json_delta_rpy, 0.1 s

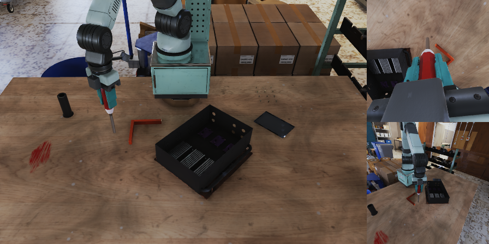R 414 -237 291, 0 0 -100, -59 -80 0, 27. Camera 1176 1 897, -74 1 -67, 1 100 0

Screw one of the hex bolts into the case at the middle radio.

{"arm": {"position": {"x": 5.3, "y": 23.5, "z": 0.3}, "rotation": {"roll": 0.0, "pitch": 0.0, "yaw": 1.6}, "grip": 0.00}}
